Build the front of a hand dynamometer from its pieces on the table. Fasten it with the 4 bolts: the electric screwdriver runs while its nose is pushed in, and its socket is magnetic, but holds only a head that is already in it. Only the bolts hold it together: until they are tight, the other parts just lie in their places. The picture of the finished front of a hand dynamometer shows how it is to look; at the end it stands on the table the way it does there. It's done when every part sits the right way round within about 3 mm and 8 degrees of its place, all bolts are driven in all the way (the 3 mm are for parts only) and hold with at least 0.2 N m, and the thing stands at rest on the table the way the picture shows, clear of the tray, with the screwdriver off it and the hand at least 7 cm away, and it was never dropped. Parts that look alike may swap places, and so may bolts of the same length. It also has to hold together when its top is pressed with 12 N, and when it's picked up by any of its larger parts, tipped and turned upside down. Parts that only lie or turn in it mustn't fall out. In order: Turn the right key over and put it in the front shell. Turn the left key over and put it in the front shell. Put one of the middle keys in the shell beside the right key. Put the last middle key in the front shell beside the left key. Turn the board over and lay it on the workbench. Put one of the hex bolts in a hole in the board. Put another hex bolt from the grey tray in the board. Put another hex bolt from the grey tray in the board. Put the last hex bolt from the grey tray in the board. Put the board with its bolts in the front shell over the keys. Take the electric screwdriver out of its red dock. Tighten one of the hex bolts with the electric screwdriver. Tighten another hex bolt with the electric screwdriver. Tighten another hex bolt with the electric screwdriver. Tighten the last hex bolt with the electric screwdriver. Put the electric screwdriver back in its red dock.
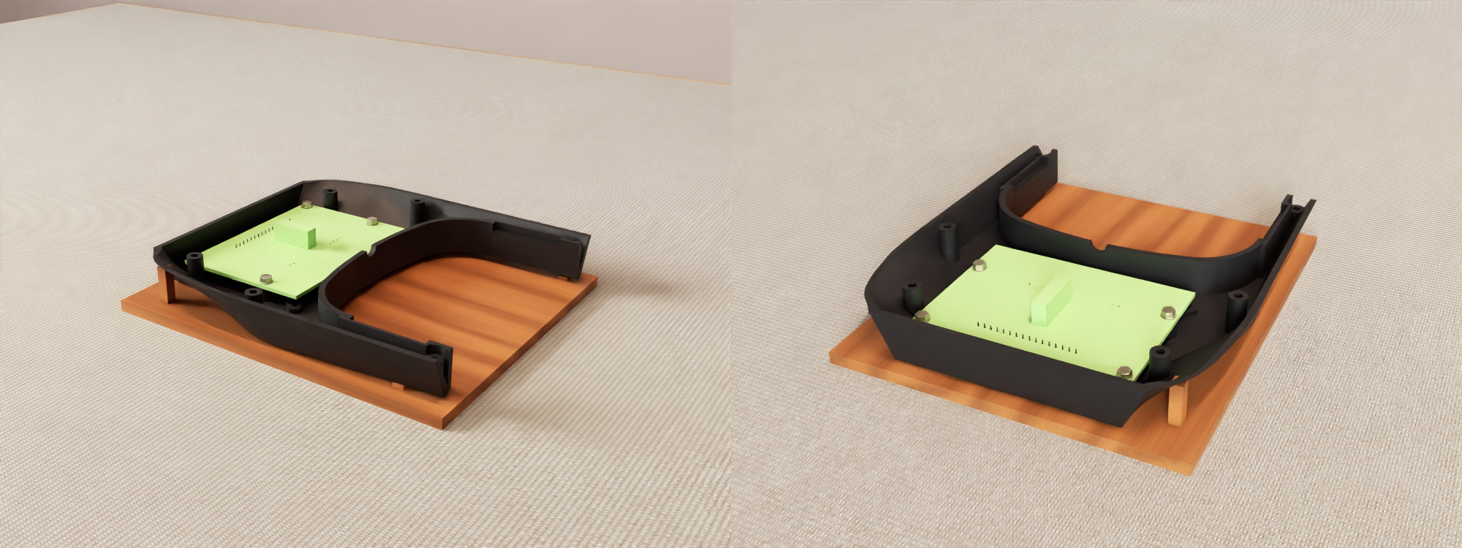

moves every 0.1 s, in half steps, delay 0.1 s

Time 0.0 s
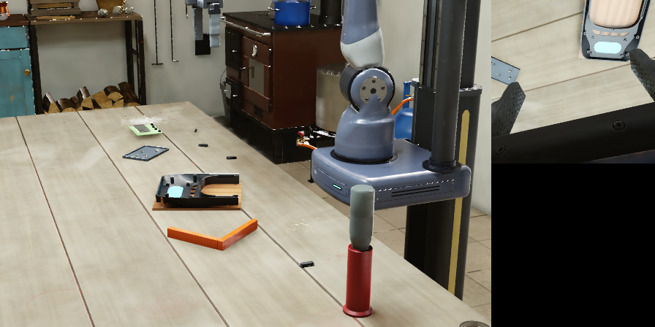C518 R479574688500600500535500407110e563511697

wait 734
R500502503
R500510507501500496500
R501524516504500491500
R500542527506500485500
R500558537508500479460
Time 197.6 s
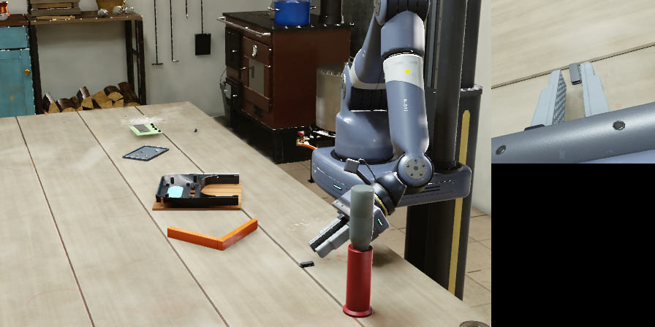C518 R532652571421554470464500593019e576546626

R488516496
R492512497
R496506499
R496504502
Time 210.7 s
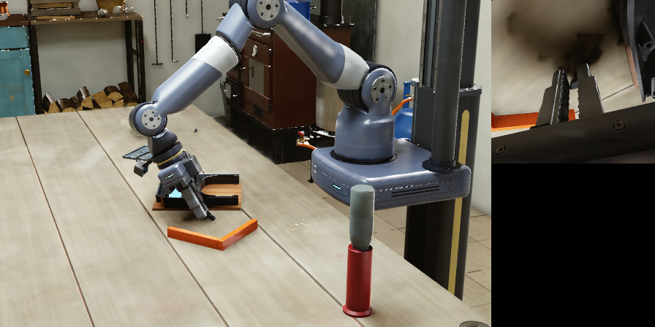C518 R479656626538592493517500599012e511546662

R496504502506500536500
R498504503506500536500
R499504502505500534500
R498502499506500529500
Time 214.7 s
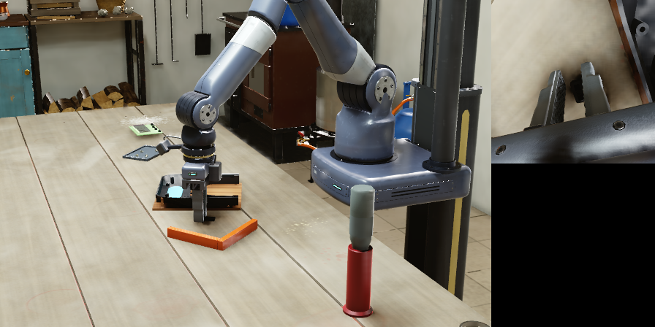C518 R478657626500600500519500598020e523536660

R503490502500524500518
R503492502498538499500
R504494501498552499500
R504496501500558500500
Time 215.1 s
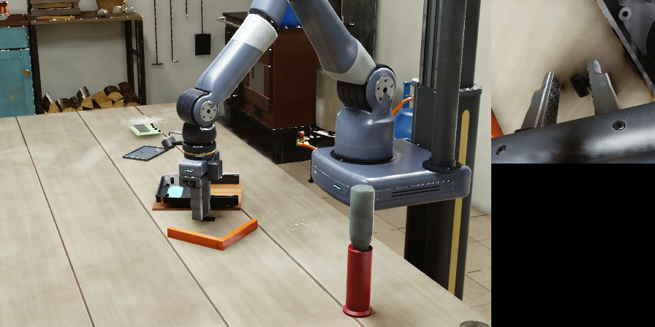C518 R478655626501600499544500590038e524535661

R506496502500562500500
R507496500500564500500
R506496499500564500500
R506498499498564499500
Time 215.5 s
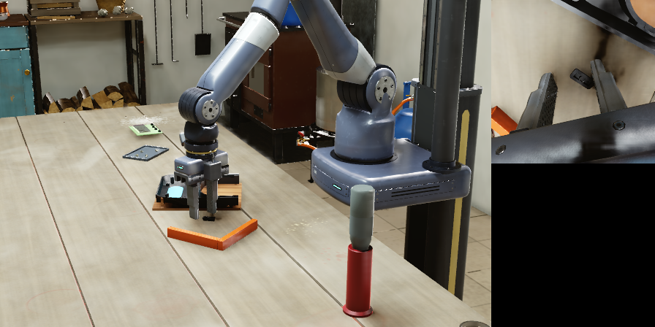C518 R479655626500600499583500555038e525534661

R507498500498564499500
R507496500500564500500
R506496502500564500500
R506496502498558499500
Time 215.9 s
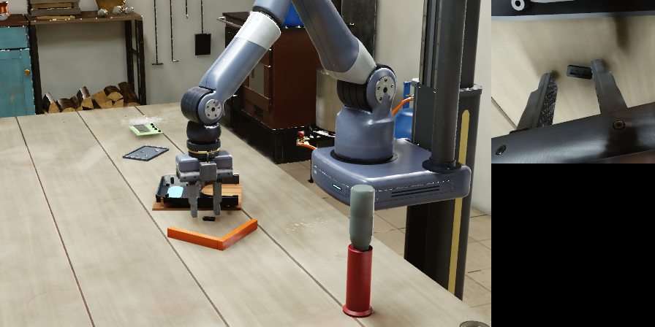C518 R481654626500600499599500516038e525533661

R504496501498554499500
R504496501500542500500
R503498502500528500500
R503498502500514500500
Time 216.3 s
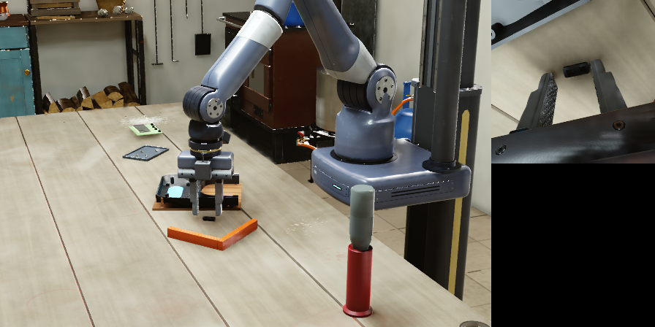C518 R481654626500600498599499484038e526533662

hold
hold
R500500503500500500500
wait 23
R502500501
R503504500500500500494
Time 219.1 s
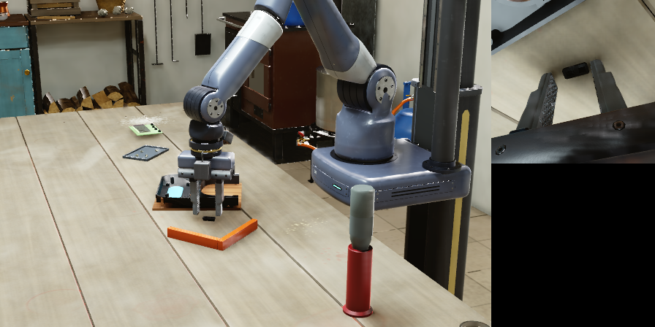C518 R481654626500600498598499482038e526533662

R503506500503498500500
R502506501
R500504500
R500502500
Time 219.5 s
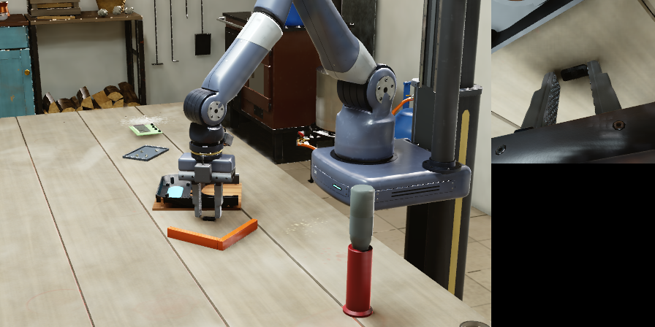C518 R482656625501600500598499483032e525534660

R500502500
hold
hold
hold
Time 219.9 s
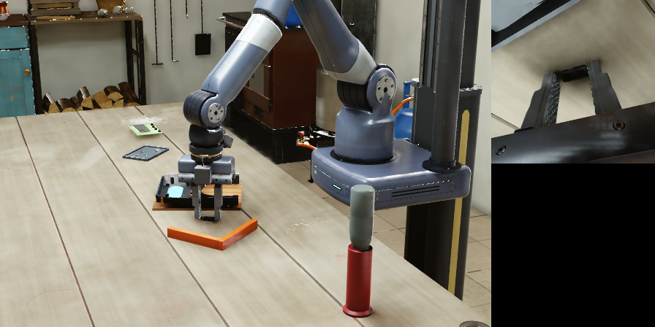C518 R482656625501600500598499483032e525534660

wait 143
R503500502
R505500504
hold
hold
hold
hold
hold
hold
hold
hold
hold
R502498501502500501497
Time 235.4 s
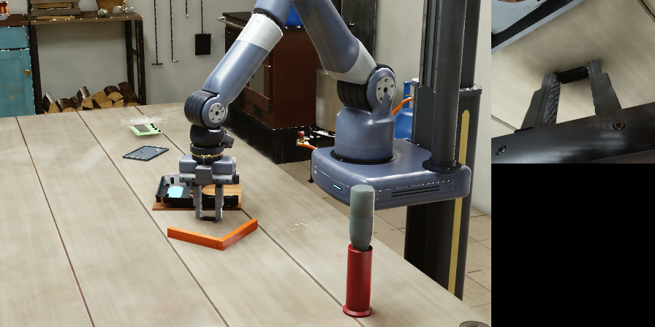C518 R482656626501600500598499483032e525534660

hold
hold
R500500503498500499497
hold
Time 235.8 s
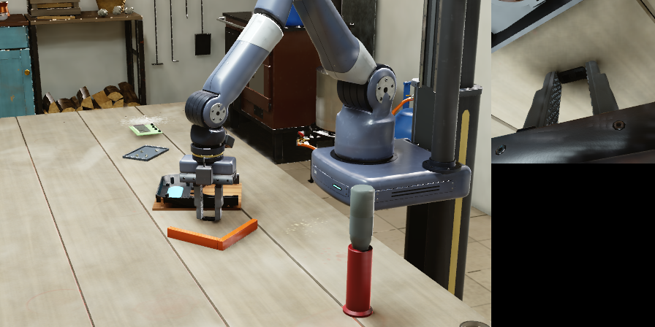C518 R482656625500600500598500483026e525534660

R500500503500500500497
hold
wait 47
R499494502
R498484503499504502500
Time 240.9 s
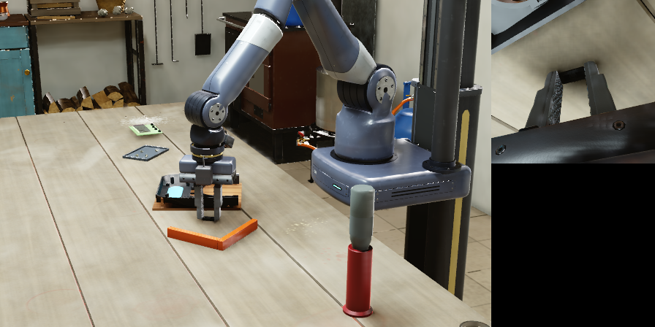C518 R482656626500600500598500483026e525534660

R497466510499512502500
R495448521500524500500
R492438531500538500500
R488436541500552500500
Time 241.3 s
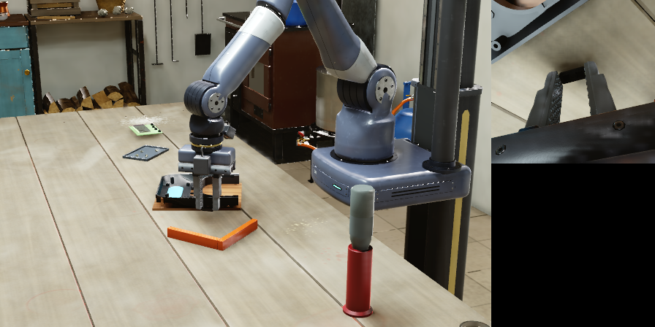C518 R481646630500600500594500465026e529529666

R485446548500560500500
R481460550500564500500
R479476552501564498500
R481488553501566498500
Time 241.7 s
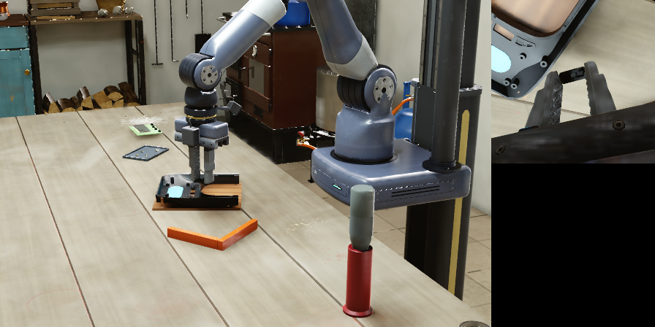C518 R477637640500600500568500426026e532524673

R484502553500566500500
R484514553500566500500
R485530551500562500500
R486544547500556500500
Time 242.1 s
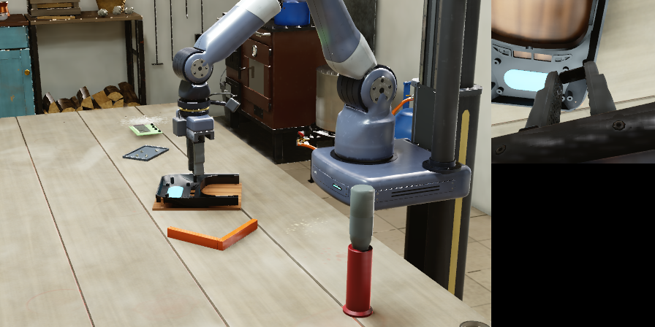C518 R473640651501600500525499403026e529525678

R487544538502544501500
R490534527502530501500
R495520516500516500500
R499508504500506500500
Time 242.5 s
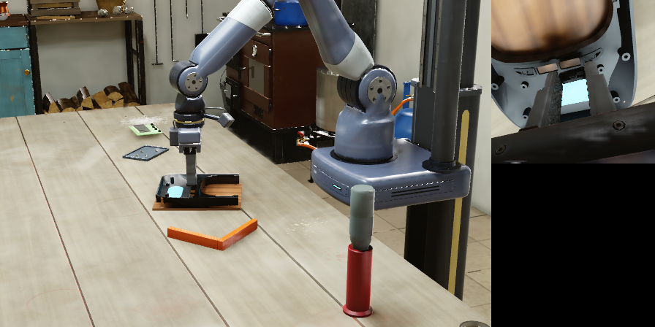C518 R471648657501600500500500400026e524528679

hold
hold
hold
R500498503
hold
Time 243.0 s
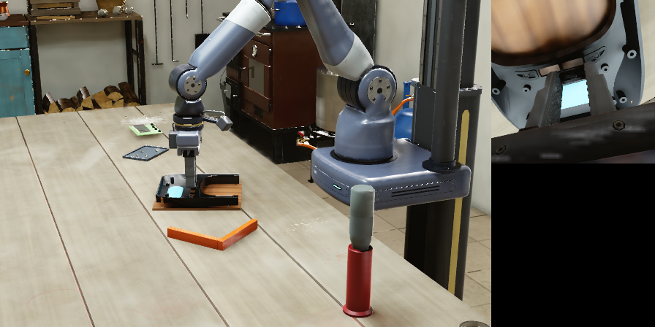C518 R471648657501600500499500400026e524528678

hold
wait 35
R502502501
R500504500
R501510498500500497500
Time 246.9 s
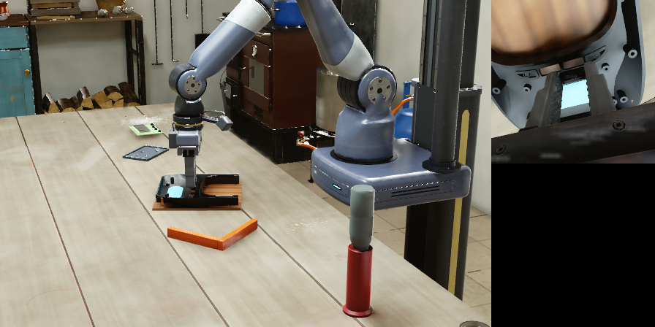C518 R471649657501600500500500400026e523528678

R501514498501500496500
R502516501
R502514504501500498500
R502510504
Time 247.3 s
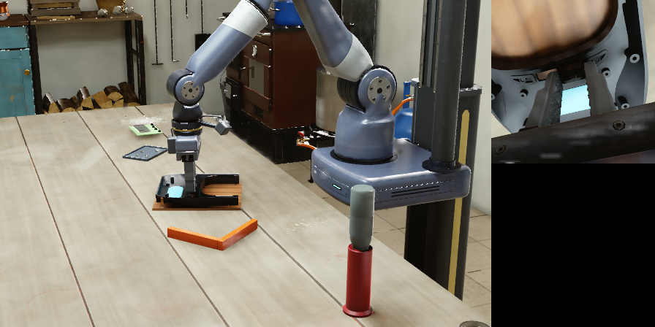C518 R471652657503600501500501400026e521530677

R502506501
hold
hold
hold
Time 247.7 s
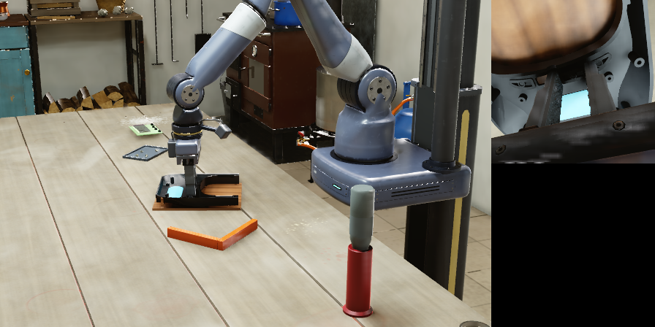C518 R471653657503600501500501400026e520531677

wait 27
R500500500
hold
R500502500
R500502503
hold
R500502503
hold
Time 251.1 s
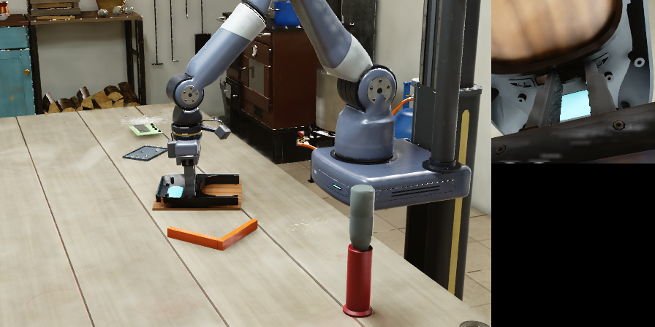C518 R471654657503600501500501400026e520531677

R500504503
hold
hold
hold
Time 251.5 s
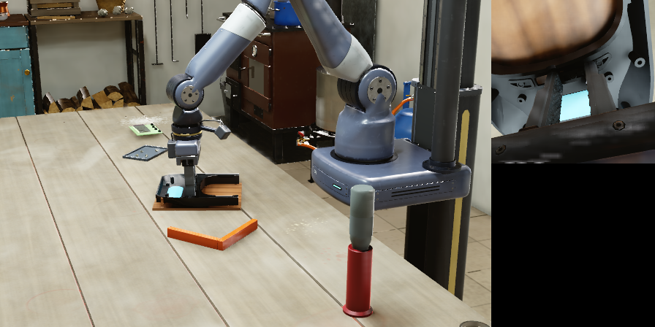C518 R471654657503600501500501400026e520531677

hold
hold
hold
hold
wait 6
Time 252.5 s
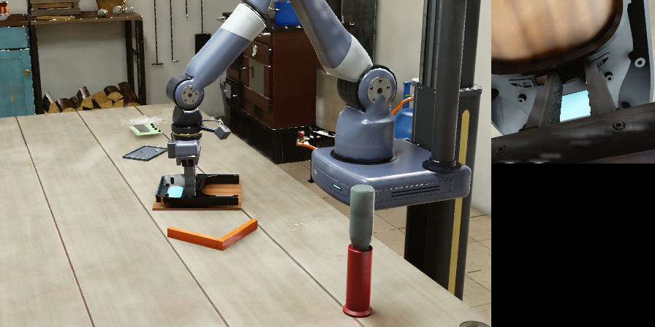C518 R471654657503600501500501400026e520531677

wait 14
R502502501
R503502502
R504502501
R506502502
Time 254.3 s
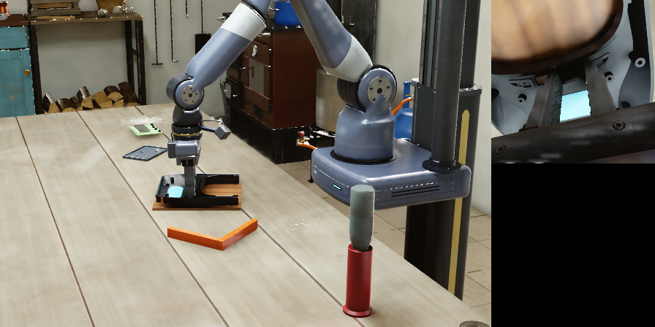C518 R471654657503600501500501400026e520531677

R506502502500500497500
R503502502
hold
hold
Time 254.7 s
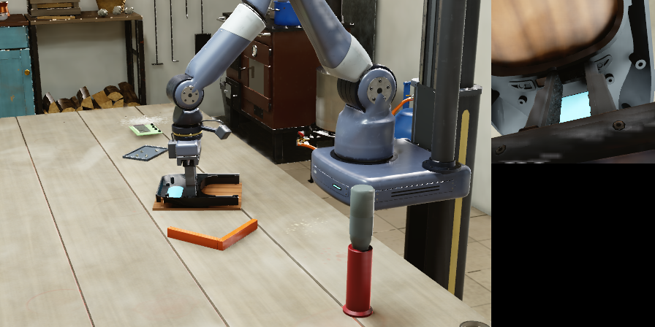C518 R471654657504600501500501400026e520531677

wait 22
R502500501500502500505
hold
hold
hold
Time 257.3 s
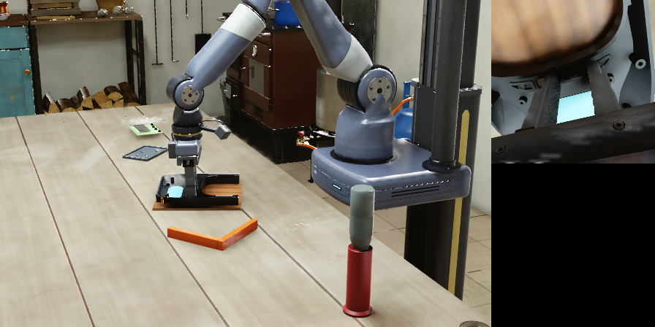C518 R471654657504600500499500400031e520531677

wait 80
R502498501
R502492501
R500482503
R501470506
R501462513500506500500
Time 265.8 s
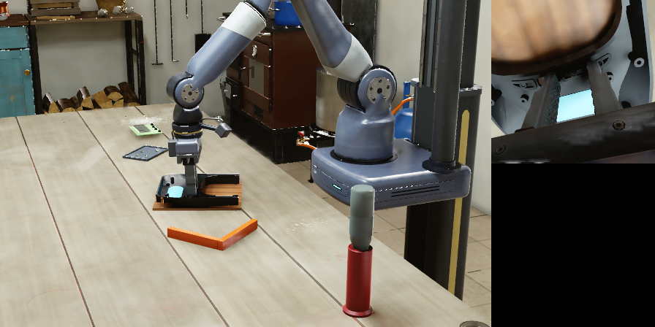C518 R471650658504600500499501400031e522529678

R497462528502516501500
R496466546503528500500
R496472569501542498500
R497480589501554498500
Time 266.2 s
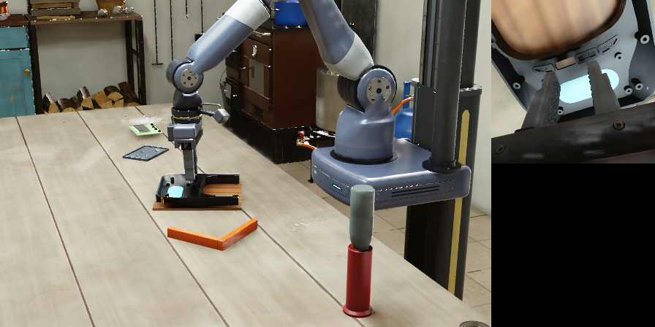C518 R470644665504600501483502401031e525525684

R493484601502560497500
R493488601504560498515
R494492600504560498500
R496494601505562496500
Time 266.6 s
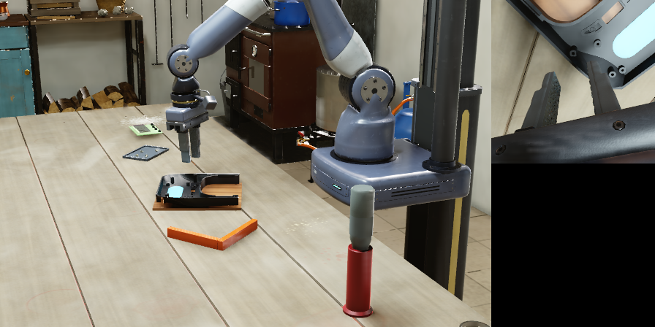C518 R469641686506600500442504418035e526524694

R494492602505562496500
R493494604507562498500
R490496602506560499500
R491498600507560498500
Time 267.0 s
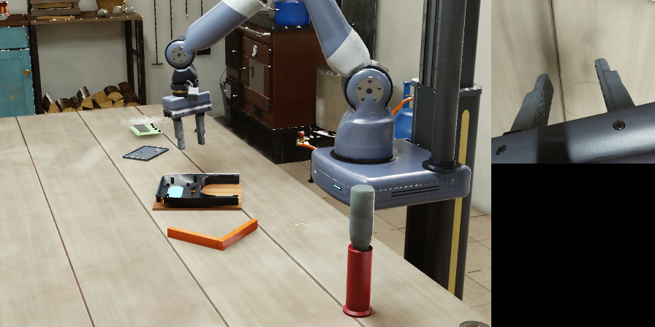C518 R467640711509600499409508459046e525525704

R493498601507562498500
R495498598507562498500
R495500598507562498500
R494502600508560499500
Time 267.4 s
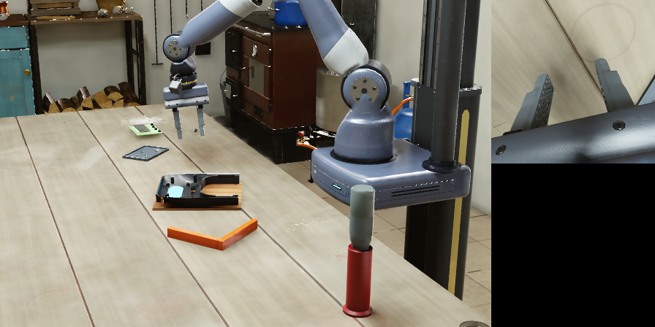C518 R466639731511599499401511500046e522528715

R493504601508560499500
R492502603508560496500
R491502607508562496500
R492506606510562497500
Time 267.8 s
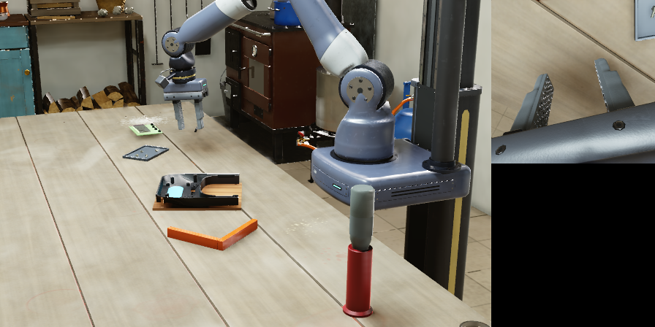C518 R464640756513599499414512550046e519534726

R493508601511562498500
R492510596508560499500
R495512595508560499500
R495514598510560497500
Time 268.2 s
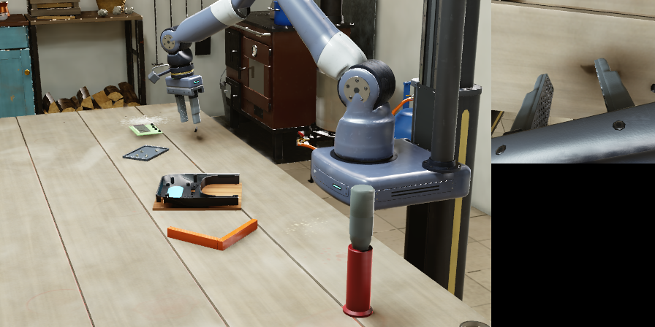C518 R462642775514599499442510581046e515543738

R494514600512560497500
R493516594511558498500
R493514584508552499500
R496512566508542499500
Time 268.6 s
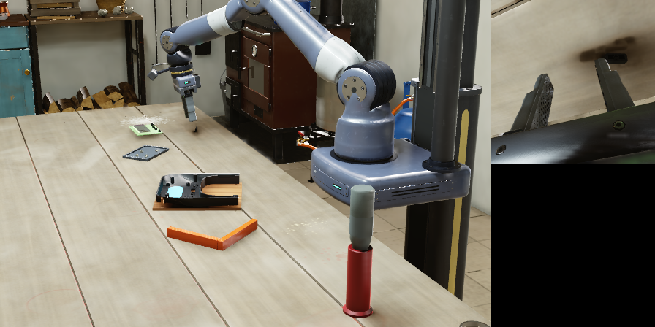C518 R461646799516599498488504599046e512557749

R499508546507530498500
R502502528504518498500
R502498511503508500500
R502498501502502501500
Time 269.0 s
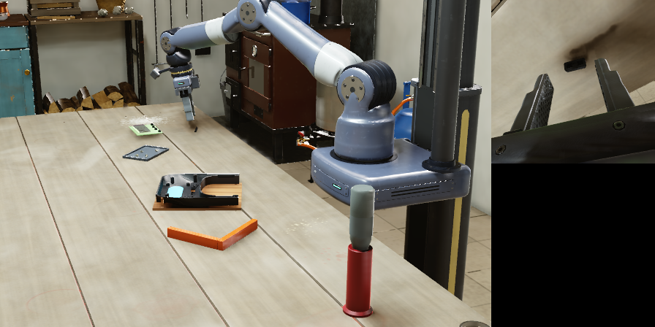C518 R461647806518598499504501600046e511564753

hold
hold
hold
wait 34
R501500498500500500487
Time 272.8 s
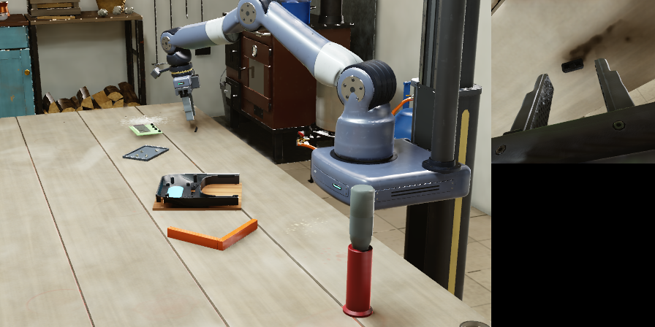C518 R461647806517599499503500600046e511563753

R503502500
R504508498
R504516498
R505522496500498500500
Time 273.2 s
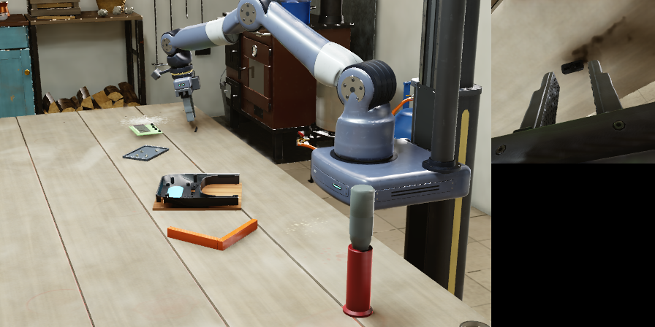C518 R461650805517598499503500600033e511564753

R505524496
R504524498
R504522498
R505516496
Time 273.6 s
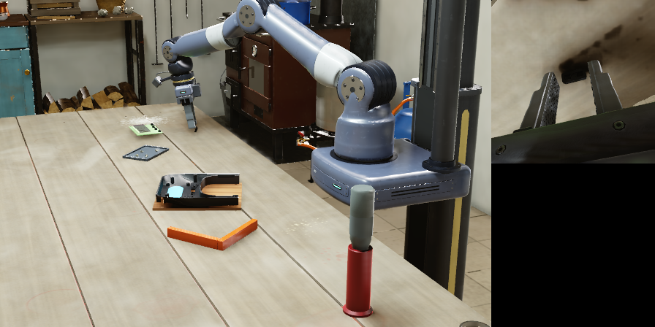C518 R462656805517598499503501600033e511565754

R504510498
R504504498
R504502498
hold
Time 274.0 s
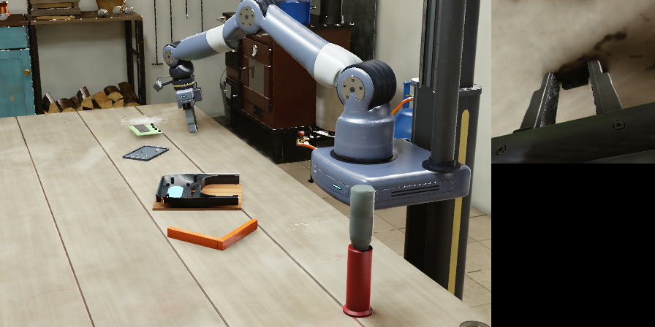C518 R462657805517598499503500600033e511565754

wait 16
R501498498500500500497
hold
hold
R501498498502500501497
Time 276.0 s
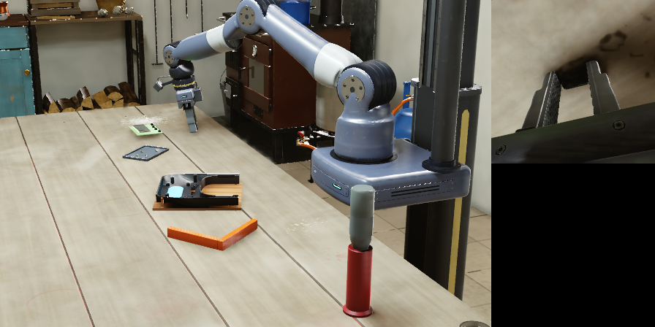C518 R462657805517599499503500600027e511565754

hold
R501498498500500500497
hold
hold
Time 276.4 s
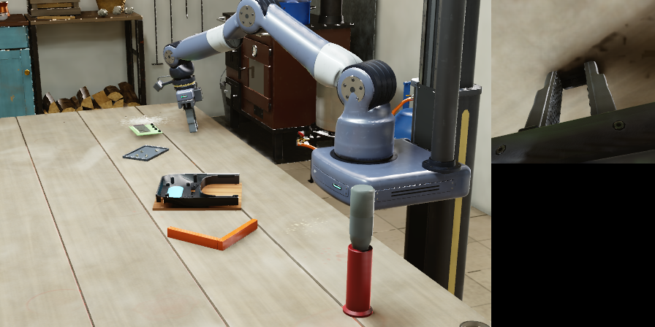C518 R462657805517599499503500600026e511565754

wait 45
R500494500
R501486498500498500500
R503476490496494502500
R503470475490490503500
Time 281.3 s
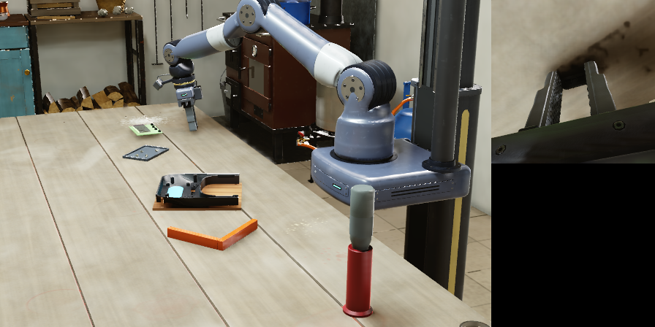C518 R462654804517599498501501600026e511563753

R500464453482480507500
R495464432473472510500
R494468416467464515500
R496478408463458520500
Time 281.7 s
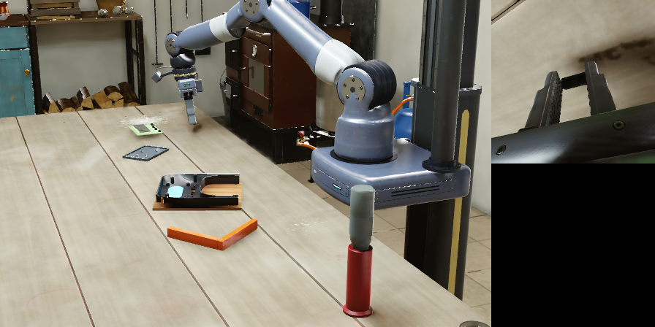C518 R461647788510598481475521595026e514555750

R498484404462458522500
R501490404462458524500
R503494401463458527500
R506498400463460530500
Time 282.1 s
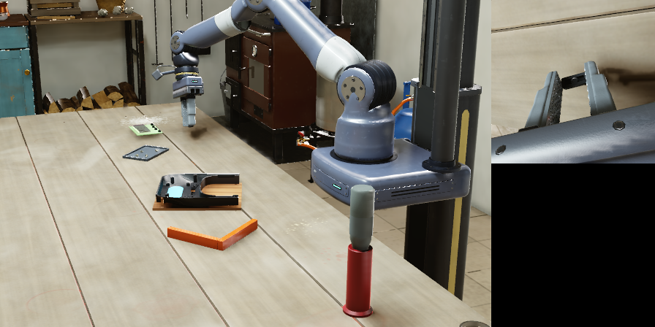C518 R461645767502590457443536574026e516549747

R506500400466462532500
R504502399466462537500
R503504398467464538500
R500506398468466541500
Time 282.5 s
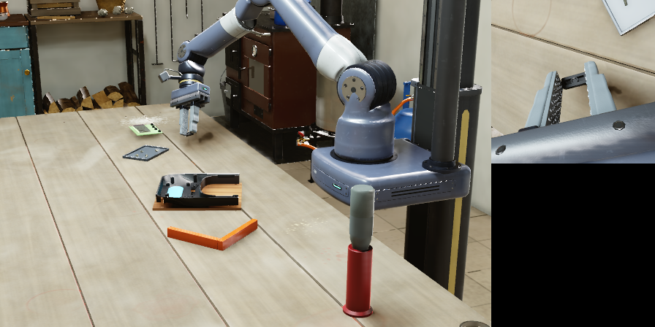C518 R462646746494577436417531545026e517546744

R499510400469468542500
R498518404469472542500
R498522414473476540500
R500524426476480537500
